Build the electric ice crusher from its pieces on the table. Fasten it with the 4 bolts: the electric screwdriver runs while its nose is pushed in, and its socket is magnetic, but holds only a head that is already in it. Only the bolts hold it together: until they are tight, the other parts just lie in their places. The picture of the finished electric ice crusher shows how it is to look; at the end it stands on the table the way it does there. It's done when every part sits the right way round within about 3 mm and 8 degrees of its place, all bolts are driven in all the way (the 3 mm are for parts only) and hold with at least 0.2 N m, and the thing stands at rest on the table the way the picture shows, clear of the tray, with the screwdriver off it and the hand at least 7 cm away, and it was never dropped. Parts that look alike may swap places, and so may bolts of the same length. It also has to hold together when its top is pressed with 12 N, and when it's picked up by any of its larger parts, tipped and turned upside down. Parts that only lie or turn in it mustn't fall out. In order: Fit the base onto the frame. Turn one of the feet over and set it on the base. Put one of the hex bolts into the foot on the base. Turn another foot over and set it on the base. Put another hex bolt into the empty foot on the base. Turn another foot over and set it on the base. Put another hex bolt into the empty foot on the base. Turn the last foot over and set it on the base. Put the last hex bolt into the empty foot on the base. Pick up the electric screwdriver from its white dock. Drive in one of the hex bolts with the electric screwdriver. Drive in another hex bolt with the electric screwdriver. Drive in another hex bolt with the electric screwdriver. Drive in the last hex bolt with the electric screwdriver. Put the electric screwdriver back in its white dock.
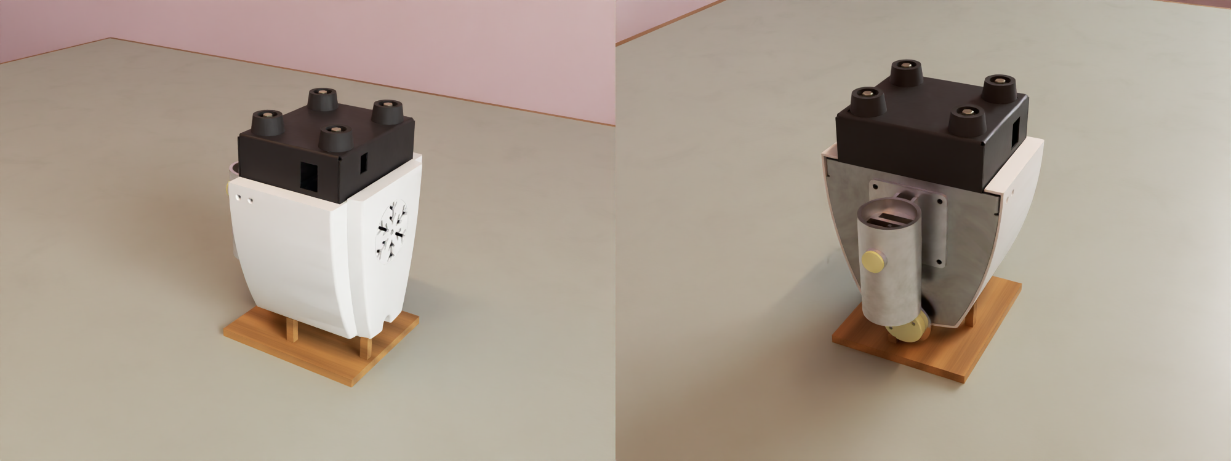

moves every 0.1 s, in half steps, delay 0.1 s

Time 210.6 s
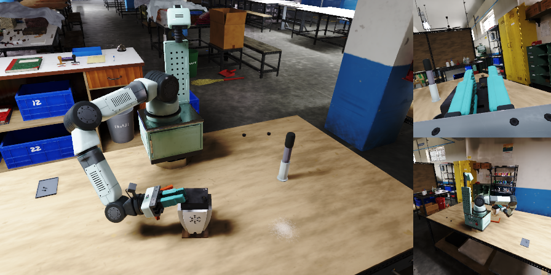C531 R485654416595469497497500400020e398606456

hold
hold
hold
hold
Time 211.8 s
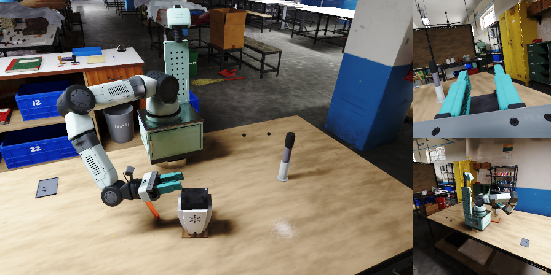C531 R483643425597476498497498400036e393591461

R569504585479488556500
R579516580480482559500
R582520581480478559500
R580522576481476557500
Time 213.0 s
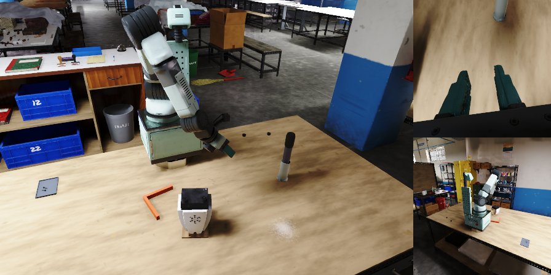C531 R526652477552578535562494422036e458535468

R550526600504458535500
R545526601508460529500
R540526604509460526500
R533524606508460521500
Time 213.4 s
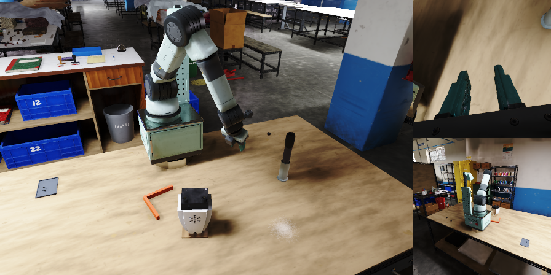C531 R537658497518586548582514444036e487536477

R529522607508462515500
R523524605510466509500
R518524608512466503500
R514524608511468499500
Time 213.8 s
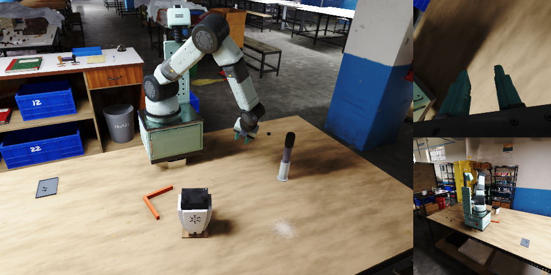C531 R543663520493583555591527470036e507543485

R509524611510470495500
R505522608509472492500
R505522610509472490500
R503524609510472488500
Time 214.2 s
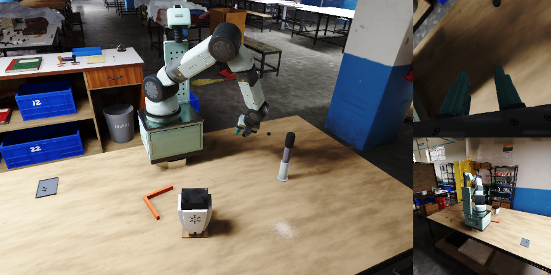C531 R546668542482580558596526493036e518551492

R503528609510472486500e547546531
R507532609511472484500
R515538603509474484500
R530546588509474484500
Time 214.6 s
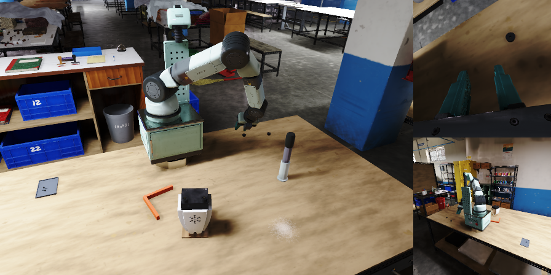C531 R547674565477577559597517515036e529560499

R543552571509476484500
R547550545507480483500
R540544527506484487500
R528536517504490493500
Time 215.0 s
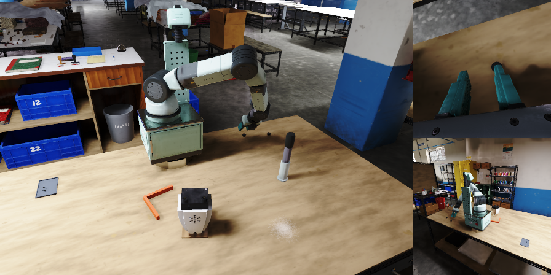C531 R554684581476577559594505533036e538573508

R516526511501496496500
R507514506
R501508502501500498500
hold
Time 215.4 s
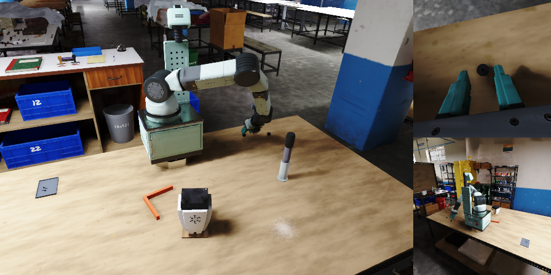C531 R558690583475577559593501538036e540580511

hold
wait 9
R499500502
R499504504
R498508506
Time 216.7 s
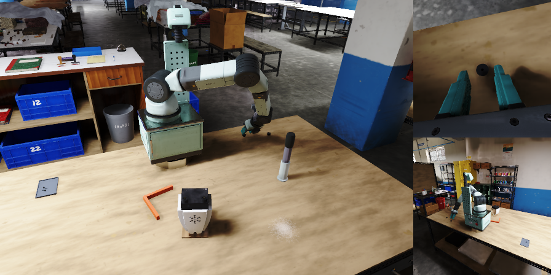C531 R558690583476577560593500538036e540580511

R497512510
R494516513
R492518514
R494518513
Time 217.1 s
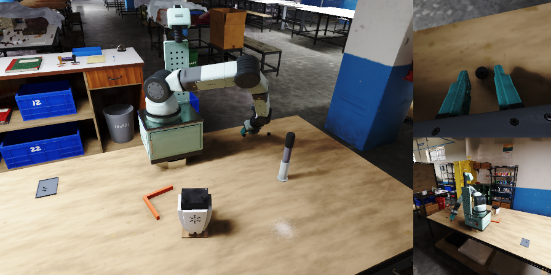C531 R558693585476577560593500538036e541582512

R496516513
R497512512
R496508505
R499504502
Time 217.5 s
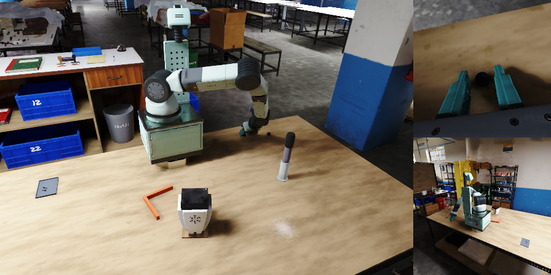C531 R556696588476577560593500538036e542585514

R499502502
R499500502500500500497
R500500500500500500496
R500500500500500500509
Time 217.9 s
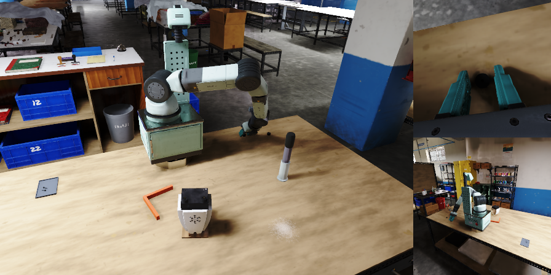C531 R556696588476577560593500538036e542586514

R500500500500500500497
hold
hold
R500500500500500500497
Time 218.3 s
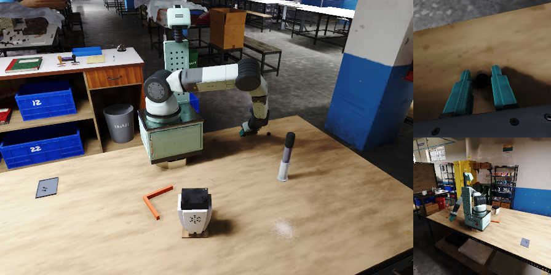C531 R556696588476577560593500538029e542586514

hold
R500500500500500500497
hold
R500500500500500500497
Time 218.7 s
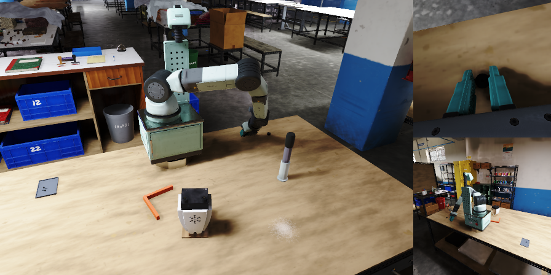C531 R556696588476577560593500538023e542586514

hold
hold
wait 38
R500492500
R498482499
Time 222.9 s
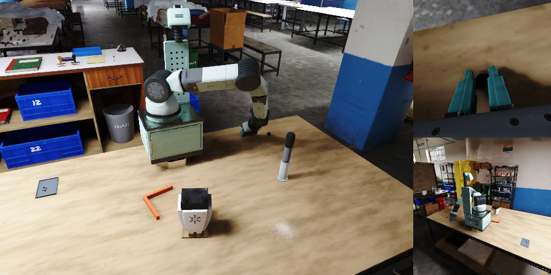C531 R556696588476577560593500538021e542586514

R487462496
R469444491498500499500
R459436469494500498500
R454438443489498495500
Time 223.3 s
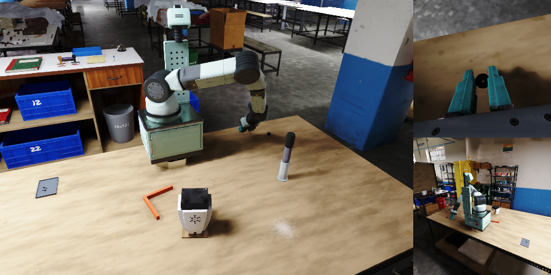C531 R552687587476577559593500537021e540578513

R462450416483498493500
R478464398478496489500
R492476387476496489500
R498482387476498489500
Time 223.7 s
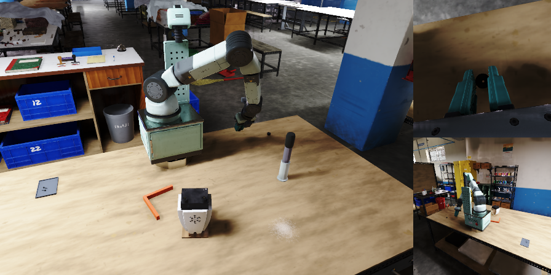C531 R546678569481586548592499539021e531560508

R501484385474498490500
R501486384474496490500
R500488387476496491500
R496490386476496489500
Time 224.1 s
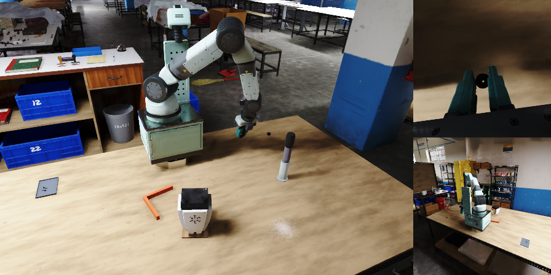C531 R545674545487594532591499541021e523547508

R492490387476496489500e467468492
R487490388478498491500
R483488389479498492500
R479488389481496492500
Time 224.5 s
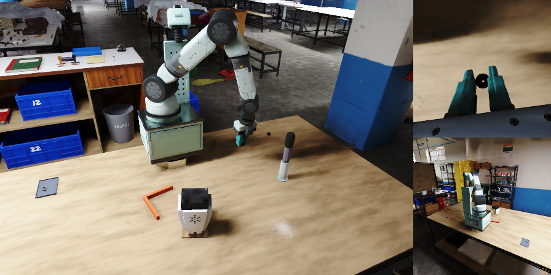C531 R543672521494598517591499543021e516540505

R472488390483496493500
R466490390487498496500
R459488392488498497500
R455490397492496498500
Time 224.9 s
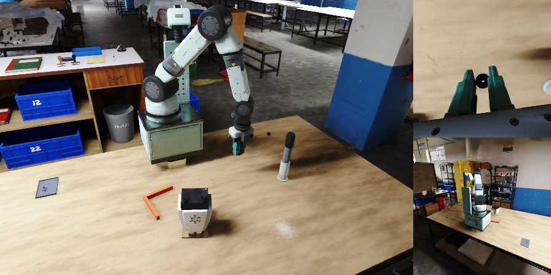C531 R537670498498600506589499545021e509536501

R450488402494496498500
R442488401494498498500
R434488405496498499500
R433488411498498499500
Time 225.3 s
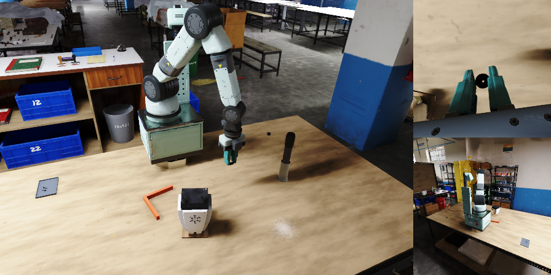C531 R525667477499600502588500547021e499534491

R425486415498498499500
R419488422498496499500
R411488428
R409488433
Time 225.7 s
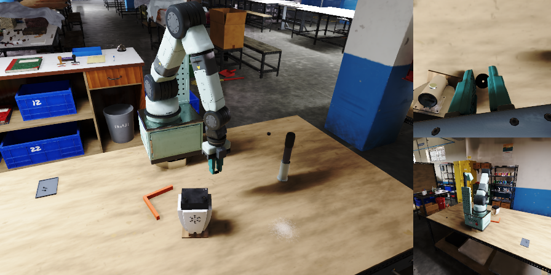C531 R509665460500600501587499549021e485532482

R405486440498498501500
R399488445498496501500
R395490452
R394492458500498500500
